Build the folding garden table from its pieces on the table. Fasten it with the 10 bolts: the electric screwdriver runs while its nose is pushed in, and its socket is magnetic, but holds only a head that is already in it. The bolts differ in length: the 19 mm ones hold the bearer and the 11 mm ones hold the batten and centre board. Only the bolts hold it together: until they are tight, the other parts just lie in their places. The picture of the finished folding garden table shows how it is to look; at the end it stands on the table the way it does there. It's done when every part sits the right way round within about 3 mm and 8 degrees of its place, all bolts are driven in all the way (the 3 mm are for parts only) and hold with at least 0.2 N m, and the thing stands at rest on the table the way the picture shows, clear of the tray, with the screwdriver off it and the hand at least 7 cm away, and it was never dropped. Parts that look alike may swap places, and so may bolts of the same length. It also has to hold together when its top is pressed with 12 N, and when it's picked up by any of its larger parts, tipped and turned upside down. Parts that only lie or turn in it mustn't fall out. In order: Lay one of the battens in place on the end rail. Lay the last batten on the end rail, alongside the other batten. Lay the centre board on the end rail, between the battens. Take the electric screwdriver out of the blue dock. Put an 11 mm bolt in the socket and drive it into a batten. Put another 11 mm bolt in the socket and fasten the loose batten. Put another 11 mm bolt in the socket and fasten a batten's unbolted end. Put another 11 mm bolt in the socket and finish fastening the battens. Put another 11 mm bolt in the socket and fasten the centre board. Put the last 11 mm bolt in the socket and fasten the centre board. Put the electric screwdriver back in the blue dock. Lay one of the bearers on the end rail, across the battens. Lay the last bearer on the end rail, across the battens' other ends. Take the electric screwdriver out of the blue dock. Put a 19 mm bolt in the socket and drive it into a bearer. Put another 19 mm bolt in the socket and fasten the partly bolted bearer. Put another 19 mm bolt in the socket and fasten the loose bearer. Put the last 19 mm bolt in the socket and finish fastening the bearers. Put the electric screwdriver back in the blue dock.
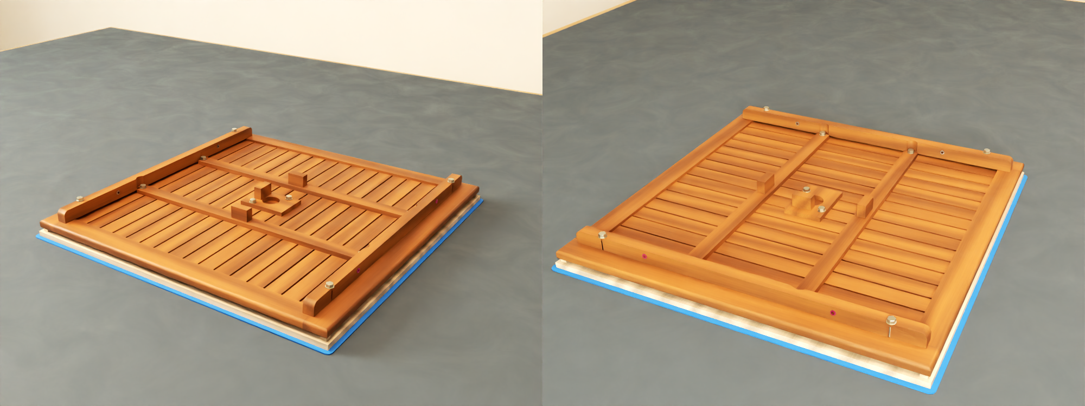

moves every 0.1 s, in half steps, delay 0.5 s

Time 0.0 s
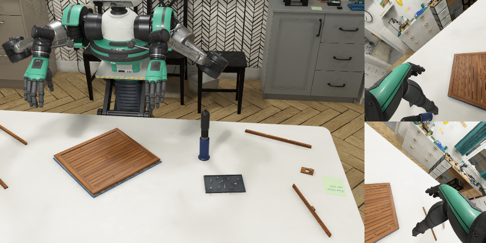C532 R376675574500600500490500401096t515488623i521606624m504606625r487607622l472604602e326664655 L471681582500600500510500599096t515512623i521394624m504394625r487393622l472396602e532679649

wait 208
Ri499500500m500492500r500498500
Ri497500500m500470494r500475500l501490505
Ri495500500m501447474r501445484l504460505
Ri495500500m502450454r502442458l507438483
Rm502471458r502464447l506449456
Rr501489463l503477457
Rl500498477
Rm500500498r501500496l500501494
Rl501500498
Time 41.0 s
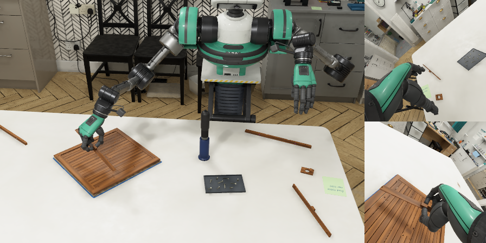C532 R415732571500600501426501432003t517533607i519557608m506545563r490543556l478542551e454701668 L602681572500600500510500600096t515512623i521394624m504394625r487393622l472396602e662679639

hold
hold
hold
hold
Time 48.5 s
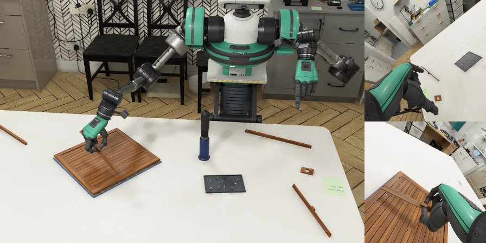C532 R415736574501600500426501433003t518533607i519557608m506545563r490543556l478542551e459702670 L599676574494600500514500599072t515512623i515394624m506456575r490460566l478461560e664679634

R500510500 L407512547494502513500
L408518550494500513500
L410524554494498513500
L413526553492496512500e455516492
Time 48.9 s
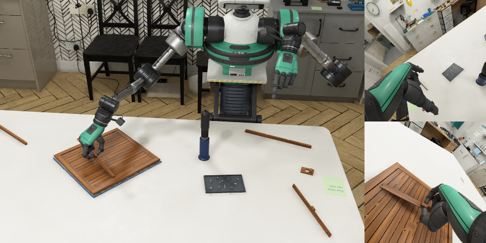C532 R411746576501600500425501433003t518533607i519557608m506545563r490543556l478542551e459704672 L579671579483598500521504598072t515512623i515394624m506456575r490460566l478461560e653679628

L417530551494496513500
L417530547494496513500
L415538543497498515500
L415542540496496517500
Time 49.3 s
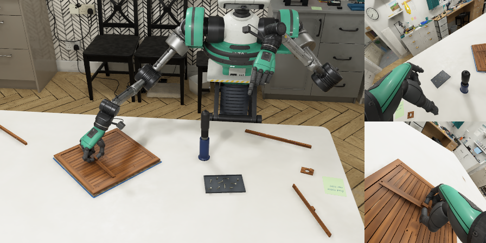C532 R411749576501600500425501433003t518533607i519557608m506545563r490543556l478542551e460704672 L562672587475597498522508597072t515512623i515394624m506456575r490460566l478461560e643683624

L416548538497496519500
L418550535498496522500
L417552525503498525500e465540520
L416554515505498529500
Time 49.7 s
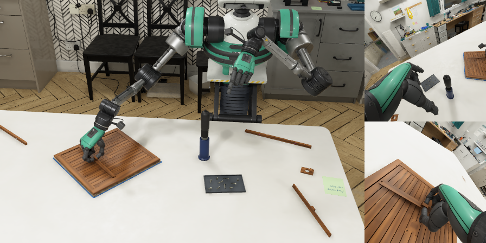C532 R411749576501600500425501433003t518533607i519557608m506545563r490543556l478542551e460704672 L542678598466594492518515597072t515512623i515394624m506456575r490460566l478461560e634686623

L415558509505498532500
L415562507506498535500e475548534
L418566502506500535500
L423572498507500538500
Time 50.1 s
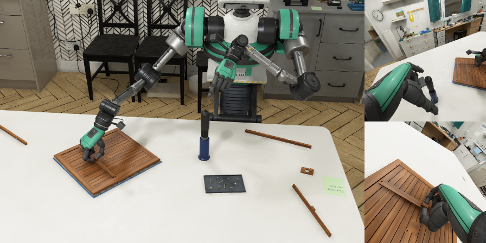C532 R411749576501600500425501433003t518533607i519557608m506545563r490543556l478542551e460704672 L525687605454588489514519597072t515512623i515394624m506456575r490460566l478461560e623694625

L426576493508500539500
L430578486508500539500e480544546
L432578484509500537500
L433582485509502537500
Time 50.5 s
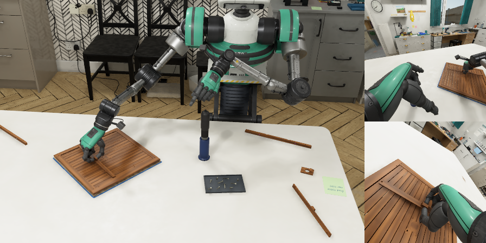C532 R411749576501600500425501433003t518533607i519557608m506545563r490543556l478542551e460704672 L509697608440579491509518598072t515512623i515394624m506456575r490460566l478461560e617703631

L437580488509502537500e460530548
L444576487508500536500e458514535
L456560491506500528500e463504521
L471540493505500518500e470500514
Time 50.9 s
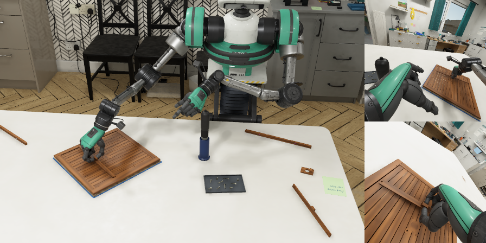C532 R411749576501600500425501433003t518533607i519557608m506545563r490543556l478542551e460704672 L490712607420559496505514599072t515512623i515394624m506456575r490460566l478461560e612712640

L487520494
hold
hold
hold
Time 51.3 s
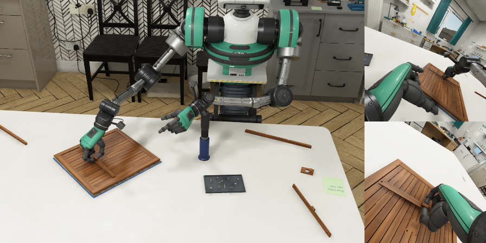C532 R411749576501600500425501433003t518533607i519557608m506545563r490543556l478542551e460704672 L477727605408538500504509600072t515512623i515394624m506456575r490460566l478461560e604717648

hold
hold
hold
hold
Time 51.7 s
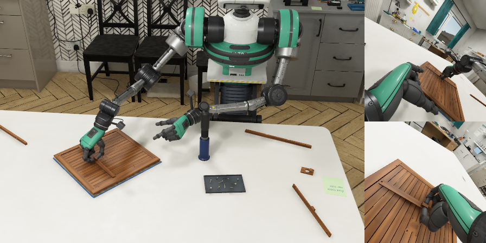C532 R411749576501600500425501433003t518533607i519557608m506545563r490543556l478542551e460704672 L472732604405531501503507600072t515512623i515394624m506456575r490460566l478461560e600717650

hold
L500500500
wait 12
Ri501495497
hold
hold
hold
hold
hold
hold
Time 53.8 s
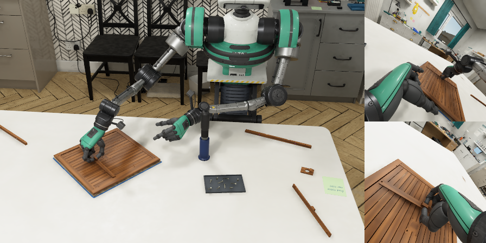C532 R411749576501600500425501433003t518533607i519557608m506545563r490543556l478542551e460704672 L473733604405531501503507600072t515512623i515394624m506456575r490460566l478461560e600717650

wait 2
R502500501
R502504501
R502506501
R502508501
R502506501i500495497
R501504503t501505497
R501502503t500504498i500496498m500500501
Rm500500502r500499501l501499501
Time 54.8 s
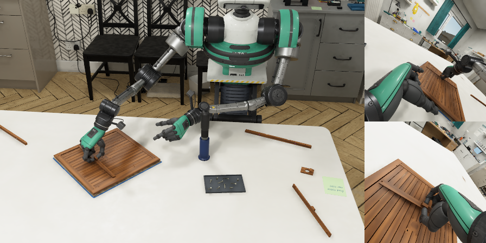C532 R411750576501600500425501433003t518533607i519557608m506545563r490543556l478542551e460705672 L473733604405531501503507600072t515512623i515394624m506456575r490460566l478461560e600717650

R502502501r500499502l501499502
Rm500499502r500499502
R502500501
Rm500500502r500500501
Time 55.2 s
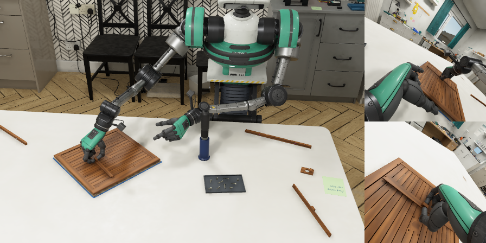C532 R411751576501600500425501433002t518534606i518557608m506545563r490543556l478542551e460705672 L473733604405531501503507600072t515512623i515394624m506456575r490460566l478461560e600717650

R499498502m500500501
R498500503
R497500501
hold
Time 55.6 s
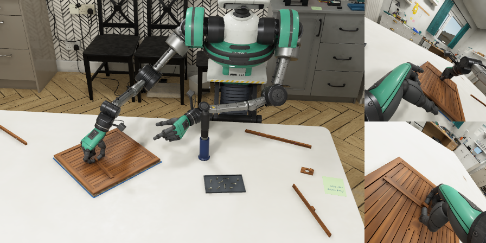C532 R412751577501600500425501433002t518534606i518557608m506545565r490542558l479541553e460705673 L473733604405531501503507600072t515512623i515394624m506456575r490460566l478461560e600717650

hold
R502500497i501495498
R504500498
hold
R501500503
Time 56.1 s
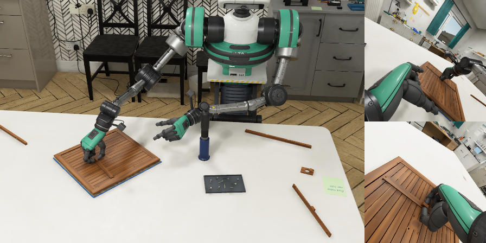C532 R411751577501600500425501433002t518534606i518557608m506544566r490542559l479541553e460705673 L473733604405531501503507600072t515512623i515394624m506456575r490460566l478461560e600717650

hold
hold
hold
hold
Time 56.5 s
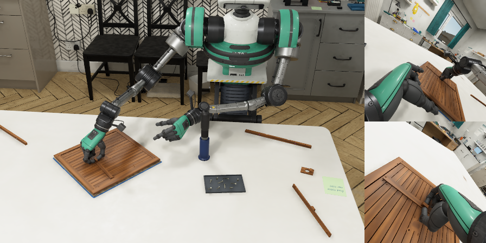C532 R411751576501600500425501433002t518534606i518557608m506544566r490542559l479541553e460705672 L473733604405531501503507600072t515512623i515394624m506456575r490460566l478461560e600717650

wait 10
Ri501495497
hold
hold
hold
hold
hold
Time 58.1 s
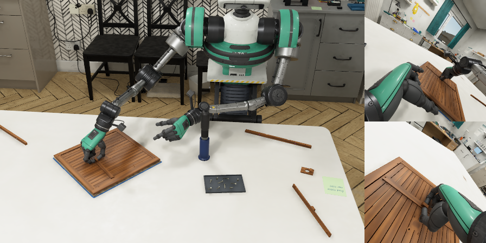C532 R412751577501600500425501433002t518534606i519557608m506544566r490542559l479541553e460705673 L473733604405531501503507600072t515512623i515394624m506456575r490460566l478461560e600717650

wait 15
Rt499504499
R499500502
hold
R499498502
R502496501t501505498
R502494501t501506497i501494497m500500499r500500499
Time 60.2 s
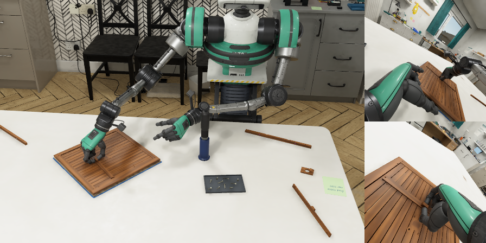C532 R412751577501600500425501433002t518534606i519557608m506544566r490542559l479541553e460705673 L473733604405531501503507600072t515512623i515394624m506456575r490460566l478461560e600717650

R503490499m500501498r500501498l500500499
R501488498
R501488498m500501498r500501498l500501498
R500492500
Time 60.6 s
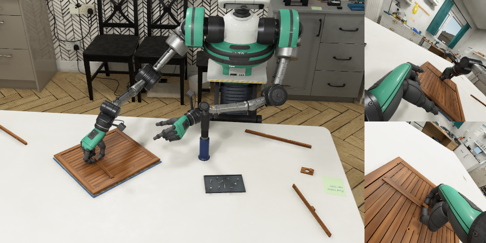C532 R411751577501600500425501433001t517534607i519556608m506544566r490542559l479541553e460705673 L473733604405531501503507600072t515512623i515394624m506456575r490460566l478461560e600717650

hold
hold
hold
hold
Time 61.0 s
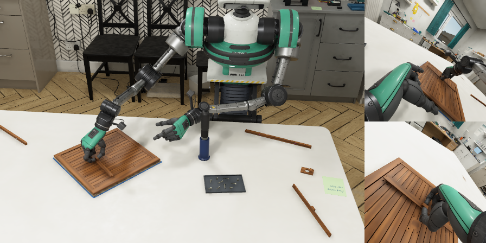C532 R412750577501600500425501434001t518534607i519556608m506545564r490543557l479541552e460705673 L473733604405531501503507600072t515512623i515394624m506456575r490460566l478461560e600717650

hold
hold
hold
hold
hold
hold
hold
hold
hold
Rt500506497
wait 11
Rt500505497
hold
R500498500500496500500
R498498499502492501500
R498500499503490502500
R498500499503490502500
R498500499502490501500
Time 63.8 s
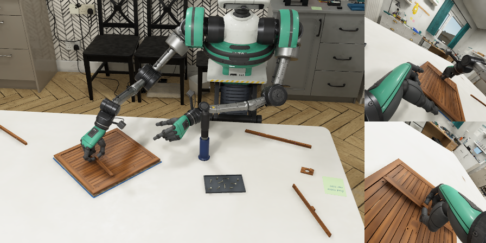C532 R412749577501600500425501433001t518535607i519556608m506545563r490543556l479542551e460705673 L473733604405531501503507600072t515512623i515394624m506456575r490460566l478461560e600717650

R498498499
hold
hold
hold
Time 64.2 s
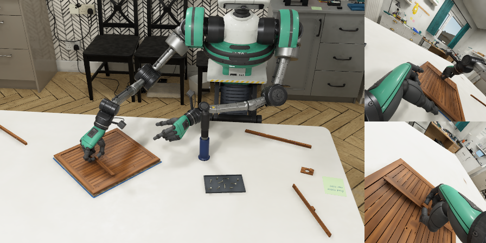C532 R411749577500600501428501430001t518534607i519556608m506545563r490543556l479542551e459704673 L473733604405531501503507600072t515512623i515394624m506456575r490460566l478461560e600717650

hold
R500498500502498501500
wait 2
R500500500
hold
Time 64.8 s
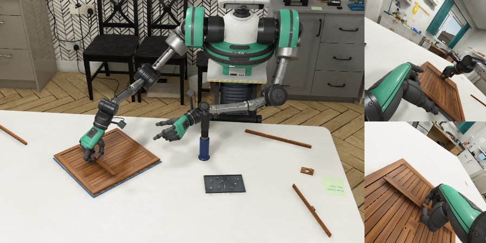C532 R411749577500600502431501427001t518534607i519556608m506545563r490543556l479542551e459704673 L473733604405531501503507600072t515512623i515394624m506456575r490460566l478461560e600717650

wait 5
Rt500505498
hold
Ri501494496
hold
hold
hold
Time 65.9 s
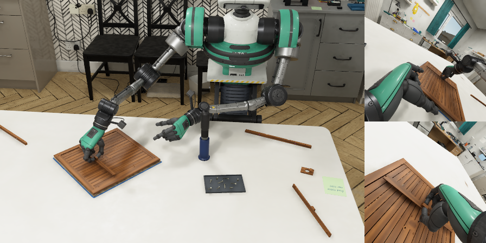C532 R411749576499600503432502427001t518534607i519556608m506545563r490543556l479542551e459704672 L473733604405531501503507600072t515512623i515394624m506456575r490460566l478461560e600717650

hold
hold
hold
hold
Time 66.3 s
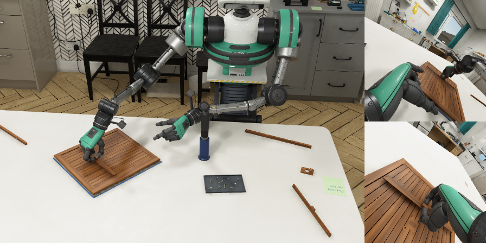C532 R411749576499600503432502427001t518534607i519556608m506545563r490543556l479542551e459704672 L473733604405531501503507600072t515512623i515394624m506456575r490460566l478461560e600717650

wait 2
R500500500
R500502500500502500500
R498504499501502498500
R498504499
R498504499503500499500
R500504500503500499500
R502502501
R502502501
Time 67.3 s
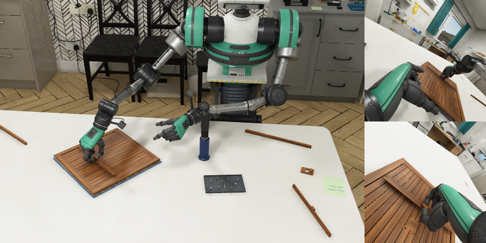C532 R411749576499600503432502427001t518534607i519556608m506545563r490543556l479542551e459704672 L473733604405531501503507600072t515512623i515394624m506456575r490460566l478461560e600717650

hold
R500502500
R503500499
R502500501
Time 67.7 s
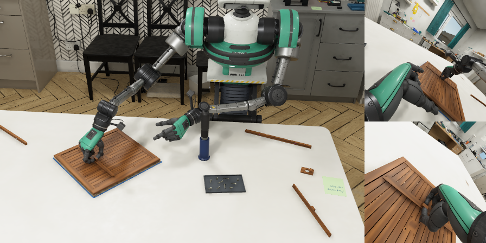C532 R411750576500600504431503427001t518534607i519556608m506545563r490543556l479542551e459703671 L473733604405531501503507600072t515512623i515394624m506456575r490460566l478461560e600717650

hold
hold
R499500502
hold
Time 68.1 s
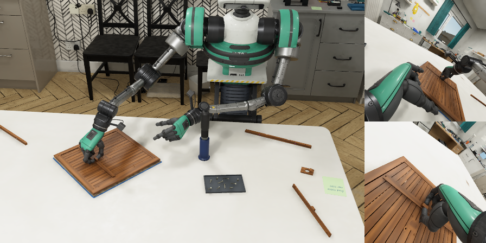C532 R411751576500600504431503427001t518534607i519556608m506545563r490543556l479542551e459703671 L473733604405531501503507600072t515512623i515394624m506456575r490460566l478461560e600717650

R498500499
hold
R501500498
R503500499
R503500502
hold
R501500503
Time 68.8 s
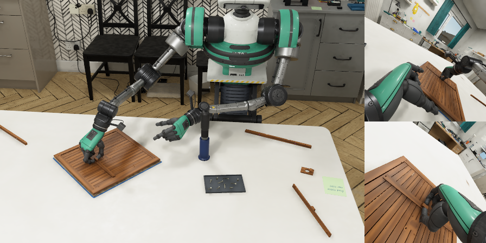C532 R411751577500600504431503427001t518534607i519556608m506545563r490543556l479542551e459703671 L473733604405531501503507600072t515512623i515394624m506456575r490460566l478461560e600717650

hold
R500502500
hold
R500502500
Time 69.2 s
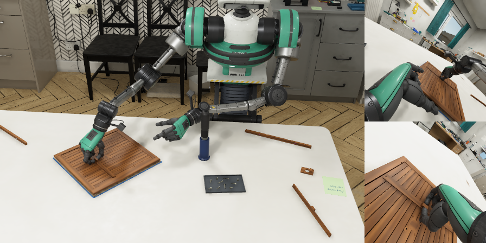C532 R411751576500600504431503427001t518534607i519556608m506545563r490543556l479542551e460703671 L473733604405531501503507600072t515512623i515394624m506456575r490460566l478461560e600717650

hold
hold
hold
hold
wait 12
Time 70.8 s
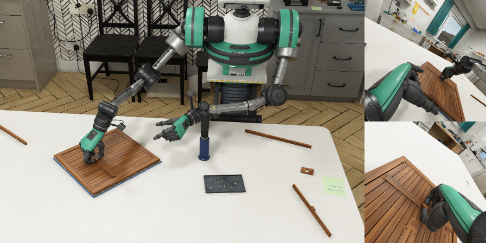C532 R411751576500600504431503427001t518534607i519556608m506545563r490543556l479542551e460703671 L473733604405531501503507600072t515512623i515394624m506456575r490460566l478461560e600717650

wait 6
Rt499505498
hold
hold
hold
Rt500504498i501495497
R500500500t500502499i501498499
Rt500499500i500501500
R500498500
R500496500t500497500i499502500
R498494499t500497500i499503500
R497492501t500494501i499507500m500500501r500499501l500499501
R499482502t500493502i499507500m500499505r500498505l500498504
R499472502t499494501m500500506r500499505
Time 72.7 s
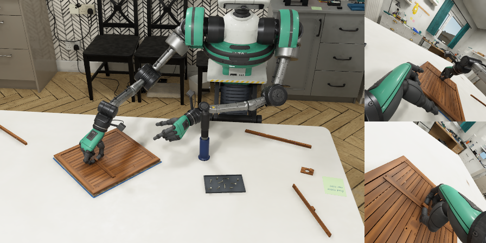C532 R411751576500600505431504427002t518534606i519556608m506545563r490543556l479542551e460703671 L473733604405531501503507600072t515512623i515394624m506456575r490460566l478461560e600717650

R500462500t500496499m500500506r500499505l500499505
R500458500t500498498m500500505r500499505l500499505
R501462498t500500499m500499504r500499504
R500472500t500501499m500500502r500499503
